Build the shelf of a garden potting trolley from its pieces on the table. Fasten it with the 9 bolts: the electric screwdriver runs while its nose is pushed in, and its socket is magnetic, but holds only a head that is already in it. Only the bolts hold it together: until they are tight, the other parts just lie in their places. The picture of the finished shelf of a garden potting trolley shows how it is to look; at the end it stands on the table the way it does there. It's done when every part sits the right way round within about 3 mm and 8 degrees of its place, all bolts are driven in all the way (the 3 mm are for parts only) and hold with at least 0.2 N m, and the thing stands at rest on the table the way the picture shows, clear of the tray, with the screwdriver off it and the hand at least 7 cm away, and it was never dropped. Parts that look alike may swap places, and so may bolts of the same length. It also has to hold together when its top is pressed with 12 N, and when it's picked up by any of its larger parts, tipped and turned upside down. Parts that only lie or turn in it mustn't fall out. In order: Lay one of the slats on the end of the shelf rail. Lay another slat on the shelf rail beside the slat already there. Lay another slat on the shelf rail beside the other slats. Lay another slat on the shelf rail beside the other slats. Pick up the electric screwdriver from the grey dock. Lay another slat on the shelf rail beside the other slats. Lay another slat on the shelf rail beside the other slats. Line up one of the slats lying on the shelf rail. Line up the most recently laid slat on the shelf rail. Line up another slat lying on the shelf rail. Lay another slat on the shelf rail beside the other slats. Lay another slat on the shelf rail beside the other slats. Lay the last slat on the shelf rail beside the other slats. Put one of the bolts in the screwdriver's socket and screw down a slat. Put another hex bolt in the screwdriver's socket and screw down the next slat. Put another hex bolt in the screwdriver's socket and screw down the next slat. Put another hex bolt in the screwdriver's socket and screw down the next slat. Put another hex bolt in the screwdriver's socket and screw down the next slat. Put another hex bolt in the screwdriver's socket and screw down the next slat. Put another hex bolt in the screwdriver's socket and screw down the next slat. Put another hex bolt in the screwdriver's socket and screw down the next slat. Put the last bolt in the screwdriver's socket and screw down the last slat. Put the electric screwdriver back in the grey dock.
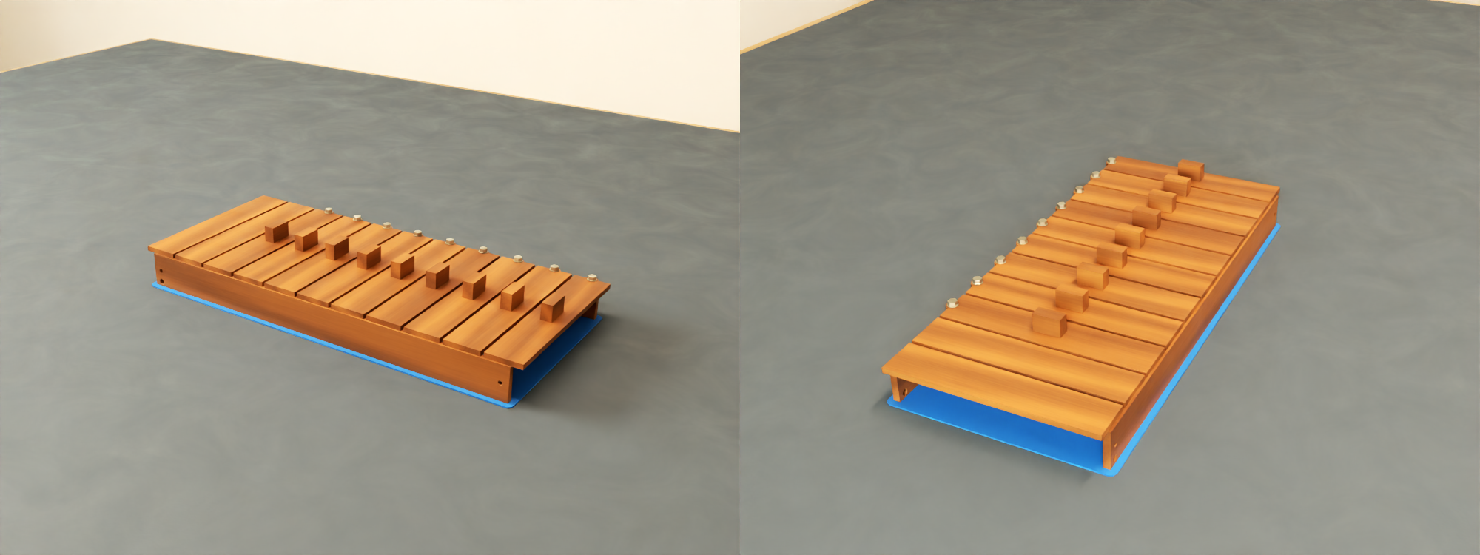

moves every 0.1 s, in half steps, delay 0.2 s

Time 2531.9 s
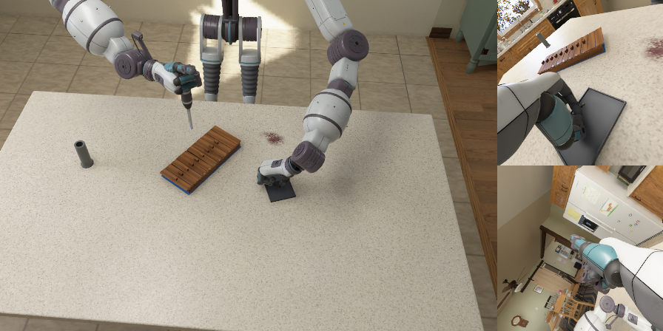C550 R470712515598494517517503402000t585617598i532544579m507543572e338676606 L520839509499600500596500473000t524451633i528434635m509446593e587752594

Lt501498499i501503499m500500496
Lm500500496
Lm500500496
Lm500500496
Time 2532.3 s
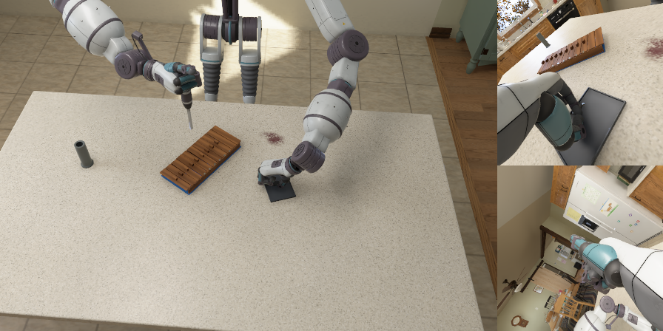C550 R470712515598494517517503402000t585617598i532544579m507543572e338676606 L520839509500600500596500473000t524451633i528435635m509446589e587752594

hold
hold
hold
Li500502500
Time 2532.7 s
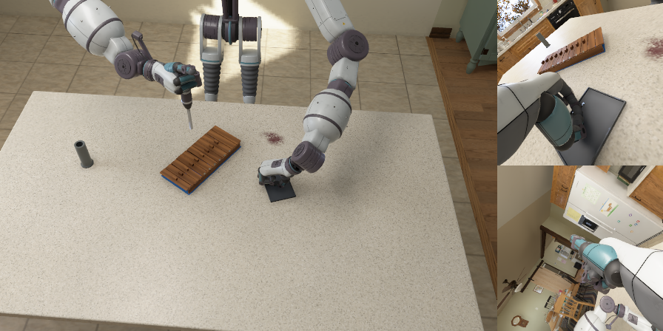C550 R470712515598494517517503402000t585617598i532544579m507543572e338676606 L520840509500600500596500473000t524451633i528436635m509446584e587752594

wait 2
L500498500
L500494500
L500488500
L500482500
L500486502
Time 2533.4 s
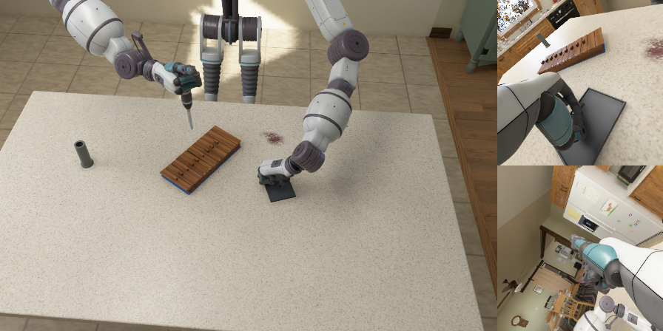C550 R470712515598494517517503402000t585617598i532544579m507543572e338676606 L520839509500600500596500473000t524452633i528436635m509446584e587752594

hold
hold
hold
hold
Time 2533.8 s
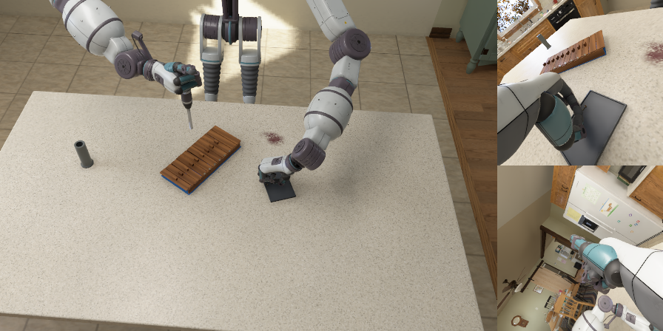C550 R470712515598494517517503402000t585617598i532544579m507542572e338676606 L520836509500600500596500473000t524452633i528436635m509446584e589751595

L500500500
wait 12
L500500500
hold
hold
hold
Li500501499
hold
hold
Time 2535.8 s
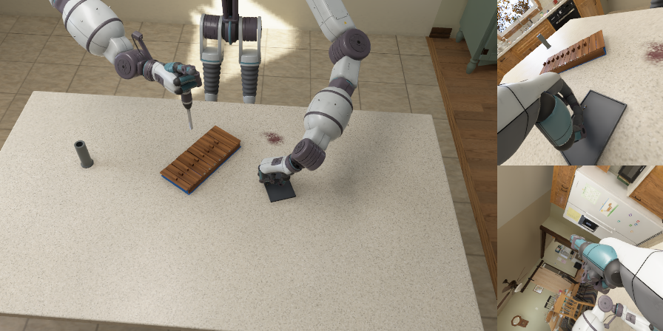C550 R470712515598494517517503402000t585617598i532544579m507543572e338676606 L520837509500600500596500473000t524452633i528436635m509446584e589751594

hold
hold
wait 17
L502500496500506500500
L505500492500512500500
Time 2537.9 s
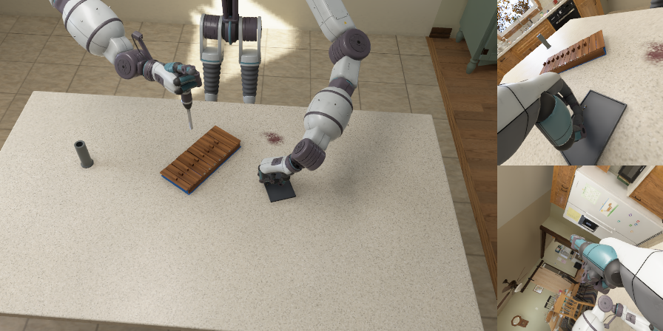C550 R470712515598494517517503402000t585617598i532544579m507543572e338676606 L520837509500600500596500473000t524451633i528435635m509446584e589751594

L509500485500520500500
L513500483500526500500
L512502481500528500500
L510504481500524500500
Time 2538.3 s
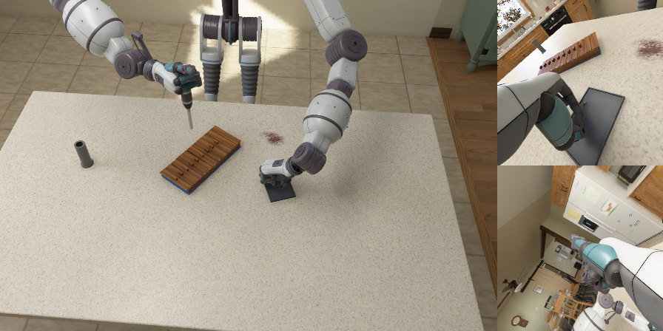C550 R470712515598494517517503402000t585617598i532544579m507543572e338676606 L521837507499600499592501462000t524451633i528435635m509446584e585750592

L505508490500514498500
L502510498500506498500
L500510500
L502508500500500498500
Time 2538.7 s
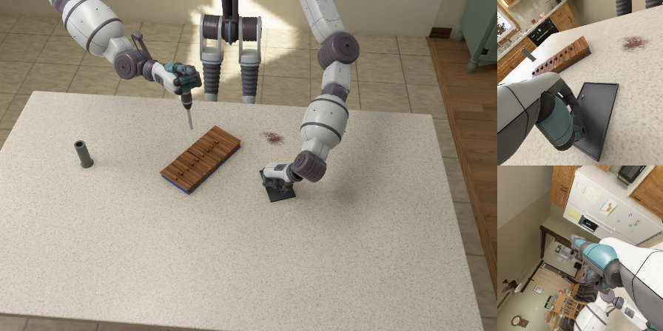C550 R469712515598494517517503402000t585617598i532544579m507543572e338676606 L523838504499600499586501449000t524451633i528435635m509446584e577749586

hold
hold
hold
hold
hold
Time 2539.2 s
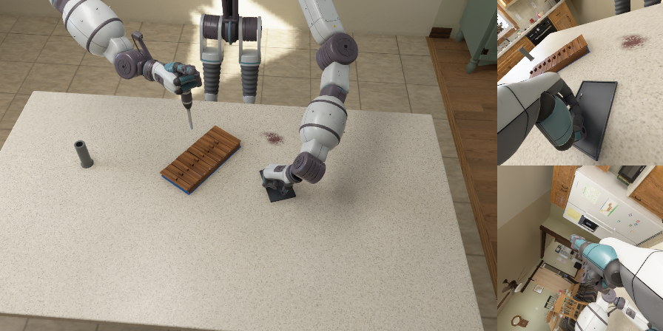C550 R470712515598494517517503402000t585617598i532544579m507543572e338676606 L523839504500600499586500449000t524451633i528435635m509446584e576749586

hold
Lt501498499
Lt500499500i500501500
Lt500501500i500499500
hold
Lt500502500i500498500
Lt500502500i500498500
Lt500505500i499495500
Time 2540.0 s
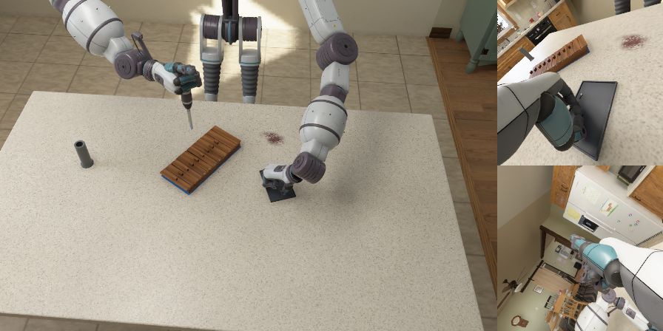C550 R470712515598494517517503402000t585617598i532544579m507543572e338676606 L523839504500600499586500449000t524452633i528435635m509446584e576749586

Lt500505500i499492500m500500504
Lt500503500m500500507
Lm500500507
Lm499500505
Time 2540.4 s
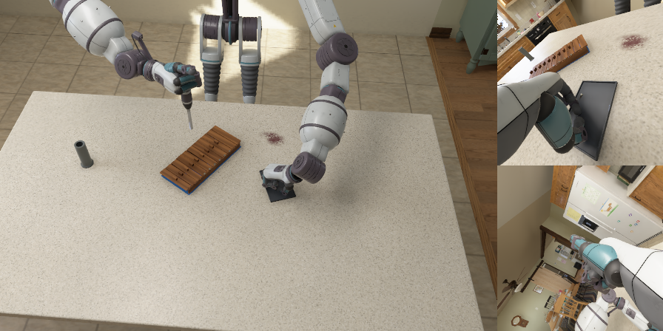C550 R470712515598494517517503402000t585617598i532544579m507543572e338676606 L523839504500600499586500449000t524457634i527428635m509446586e576749586

Li499499501
hold
Lm500500501
hold
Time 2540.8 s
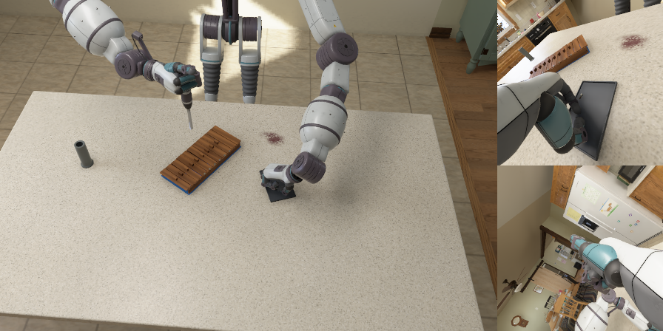C550 R470712515598494517517503402000t585617598i532544579m507543572e338676606 L523839504499600499586500449001t524457633i527426635m508446592e576749586

hold
L498498500
L498490500
L500486500500494500500
L502486500500486502500
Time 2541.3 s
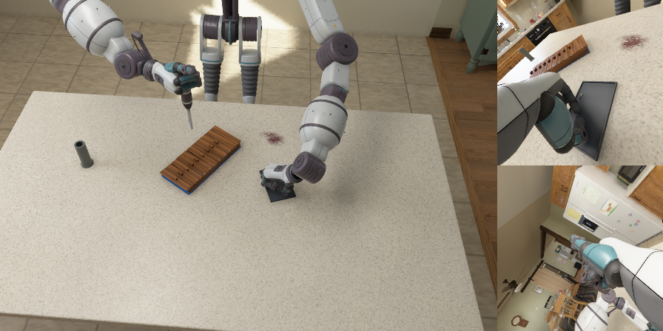C550 R470712515598494517517503402000t585617598i532544579m507543572e338676606 L523839504499600500586500449001t524457633i527426636m508446593e576749586

L502492502502478504500e527500514
L502496502502468504500
L502498502502464504500
L502500502502464504500
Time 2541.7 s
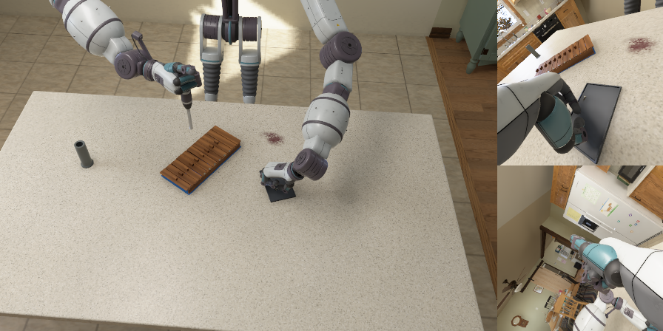C550 R470712515598494517517503402000t585617598i532544579m507543572e338676606 L523837504499600500590501457001t524457633i527426636m508446593e580749588

L504498502502464504500
L502498502502462504500
L504500504502462504500
L502500504502464506500e539504533
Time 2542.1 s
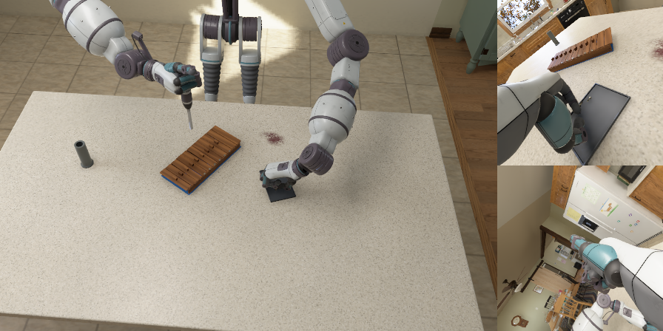C550 R470712515598494517517503402000t585617598i532544579m507543572e338676606 L523836504496600502598504483001t524457633i527426636m508446593e588751594

L504498504501464506500
L502498504500462504500
L502500504502462504500
L502498502502464504500
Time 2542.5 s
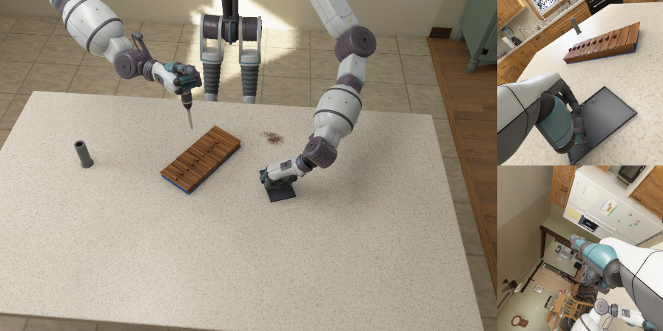C550 R470712515598494517517503402000t585617598i532544579m507543572e338676606 L524836505493600503599507511001t524457633i527426636m508446593e596752601

L502500504500464504500
L504500504500464504500
L503502506502464504500
L502500504502464504500
